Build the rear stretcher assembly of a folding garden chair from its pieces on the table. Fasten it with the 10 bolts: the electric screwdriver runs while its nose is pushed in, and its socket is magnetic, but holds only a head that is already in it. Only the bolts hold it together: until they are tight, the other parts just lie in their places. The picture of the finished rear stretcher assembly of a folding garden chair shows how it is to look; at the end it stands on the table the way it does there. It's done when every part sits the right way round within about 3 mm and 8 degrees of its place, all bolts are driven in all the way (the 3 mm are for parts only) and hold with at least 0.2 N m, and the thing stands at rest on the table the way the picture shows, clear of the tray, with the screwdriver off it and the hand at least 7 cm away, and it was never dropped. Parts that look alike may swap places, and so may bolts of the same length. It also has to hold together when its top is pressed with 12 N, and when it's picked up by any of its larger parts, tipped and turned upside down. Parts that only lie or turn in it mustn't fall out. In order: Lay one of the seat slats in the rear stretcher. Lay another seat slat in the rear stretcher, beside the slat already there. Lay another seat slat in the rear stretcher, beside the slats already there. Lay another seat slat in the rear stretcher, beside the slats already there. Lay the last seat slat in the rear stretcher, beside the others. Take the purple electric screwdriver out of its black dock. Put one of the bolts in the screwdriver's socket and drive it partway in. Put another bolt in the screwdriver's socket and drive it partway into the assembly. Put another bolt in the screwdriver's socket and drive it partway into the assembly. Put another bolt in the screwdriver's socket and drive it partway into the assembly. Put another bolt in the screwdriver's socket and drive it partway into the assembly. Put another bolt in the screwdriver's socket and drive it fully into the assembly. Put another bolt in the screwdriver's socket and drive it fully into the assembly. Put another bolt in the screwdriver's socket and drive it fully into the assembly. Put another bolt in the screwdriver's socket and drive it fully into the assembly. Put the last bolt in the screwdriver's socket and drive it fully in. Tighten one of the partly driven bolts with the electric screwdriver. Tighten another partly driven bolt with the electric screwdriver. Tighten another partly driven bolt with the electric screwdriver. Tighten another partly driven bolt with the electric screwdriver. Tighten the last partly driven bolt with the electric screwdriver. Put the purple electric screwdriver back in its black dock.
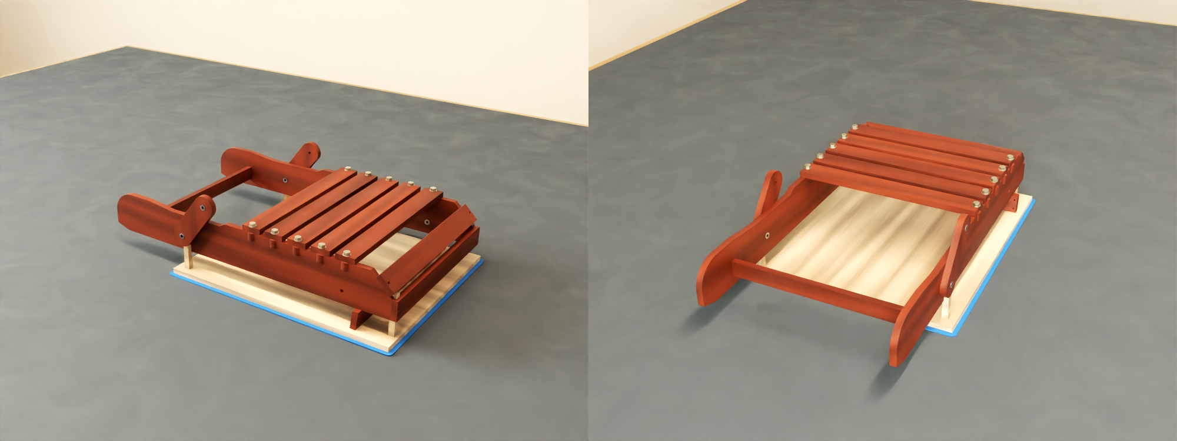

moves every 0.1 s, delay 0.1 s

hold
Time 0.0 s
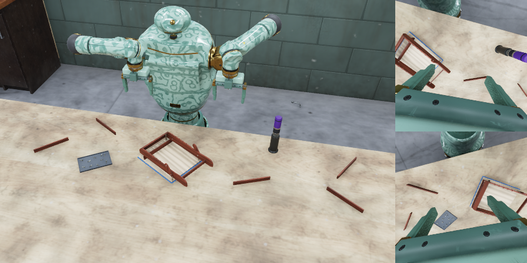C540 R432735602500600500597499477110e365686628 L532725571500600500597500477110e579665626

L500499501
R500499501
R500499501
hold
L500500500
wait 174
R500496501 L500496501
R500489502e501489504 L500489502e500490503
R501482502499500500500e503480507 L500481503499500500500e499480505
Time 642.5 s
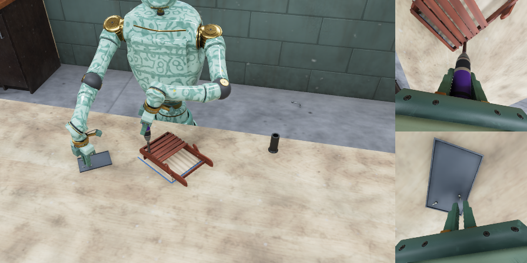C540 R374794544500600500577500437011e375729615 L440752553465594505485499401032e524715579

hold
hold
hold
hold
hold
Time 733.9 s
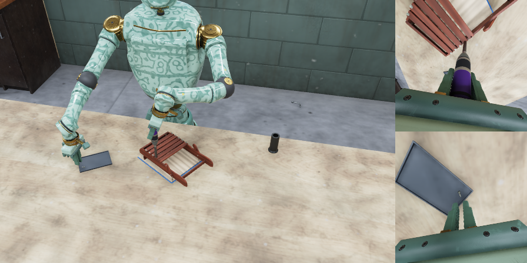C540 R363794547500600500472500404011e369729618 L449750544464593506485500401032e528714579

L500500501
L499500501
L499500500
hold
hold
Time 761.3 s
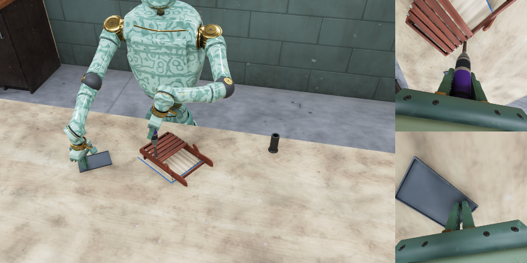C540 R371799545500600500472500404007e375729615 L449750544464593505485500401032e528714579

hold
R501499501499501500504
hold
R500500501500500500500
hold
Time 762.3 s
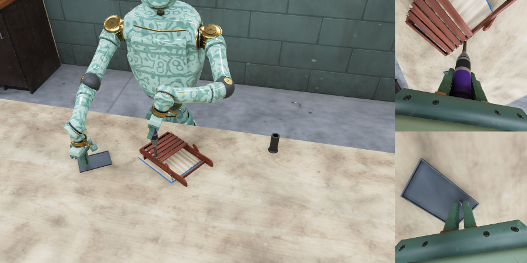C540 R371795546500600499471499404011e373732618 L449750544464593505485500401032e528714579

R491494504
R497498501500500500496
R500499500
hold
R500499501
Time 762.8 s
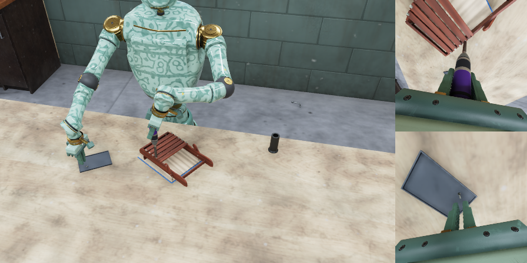C540 R368793547499600500471499404010e370732619 L449750544464593505485500401032e528714579

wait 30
R501502500
R504508499
R506512499
R504510499
R502507500
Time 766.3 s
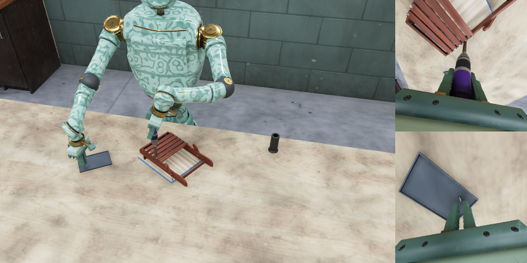C540 R369797547499600500471500404010e372732618 L449750544464593505485500401032e528714579

R500504501
R500503501
R500502500
R500501500
R500500501
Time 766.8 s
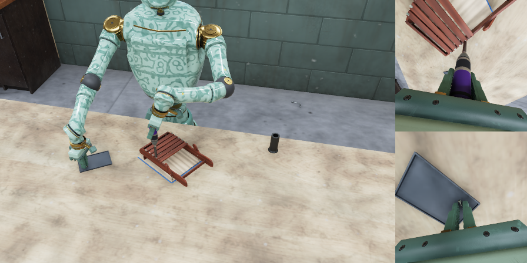C540 R370800547499600500471499404010e373732618 L449750544464593505485500401032e528714579

hold
R500500501500500500497
hold
hold
hold
R500500501500500500495
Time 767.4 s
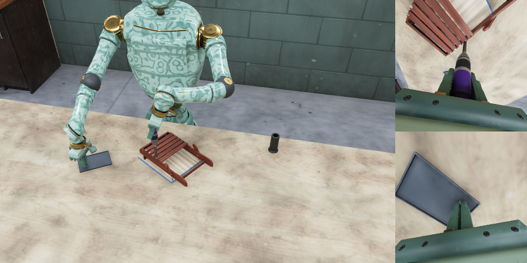C540 R370800547499600500471499404003e373732618 L449750544464593505485500401032e528714579

hold
hold
hold
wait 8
R500491501 L500491501
R501480502500500499500 L498481503500500501500
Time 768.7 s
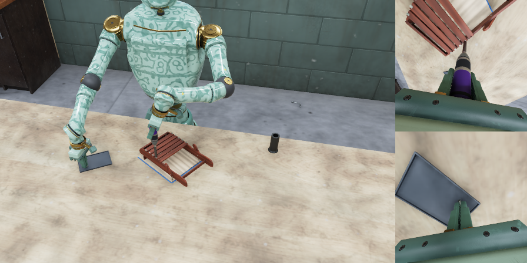C540 R370799547499600500471500404002e373732618 L449749544464593505485500401032e528714579

R512476512499499489500 L487480512501500505500
R525479525497497477500e475523531 L474488522501500510500
R531483536495495469500 L464495529502500513500
R535485540494494464500 L460498530502500514500e490524507
R536485541493494463500 L460499531502500515500
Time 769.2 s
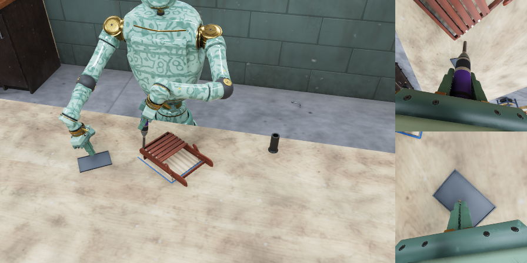C540 R380788558533594494477502403002e363741631 L436743553451587507485500401032e527715579

R535485541492495463500 L461498533502500516500
R530485535493496469500 L462498533502500515500
R523486526495497477500 L463498531502500514500
R516487514497498486500 L469498525502500512500
R510488505499499493500 L478499518501500509500
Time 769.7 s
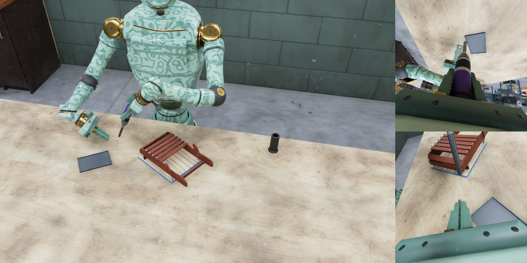C540 R395781575575565488484500401002e359753653 L417743569431572510485499401032e520729585

R506492501 L488499511501500505500
L496499505
R500498500
hold
hold
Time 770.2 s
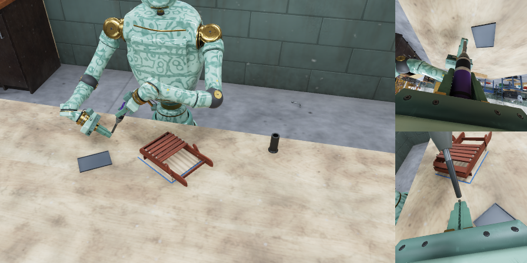C540 R398778576579560488485500401002e358754654 L411743574425565511485500401032e517733587

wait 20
R501499501
R502498500
R503497499
R503496499
hold
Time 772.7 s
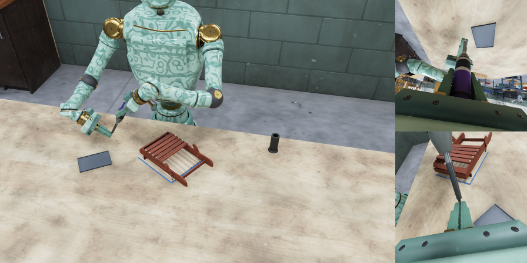C540 R398777576579560488485500401002e358754654 L411743574425565511485500401032e517733587

R501497499
R501497499e504502498
hold
R502499501
R502499502
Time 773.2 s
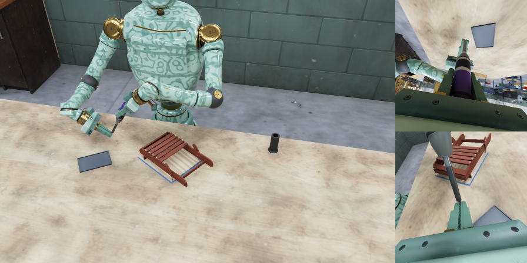C540 R399776575579560488485500401002e359754653 L411743574425566511485500401032e517733587

R501499502
R499498501
hold
R499498500
R500498499
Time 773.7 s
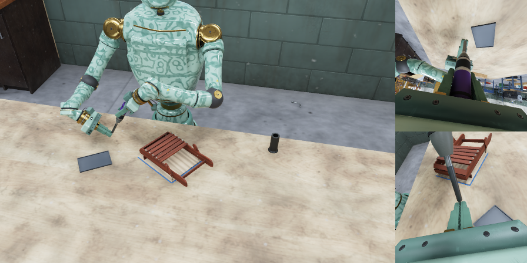C540 R399776576579560488485500401002e359754653 L411743574425565511485500401032e517733587

R501498499
R502498500
R503496500
R504494501
R505493501 L499500501500500501500
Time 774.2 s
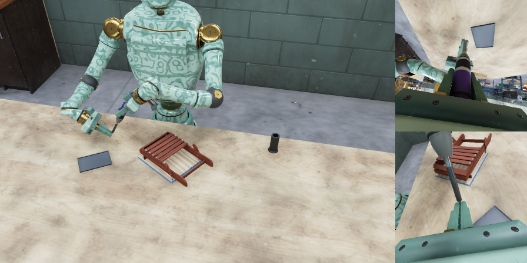C540 R399775575579561488485500401002e359754653 L411742574425566511485500401032e517732587

R505492500
hold
R503496500
L498502501
hold
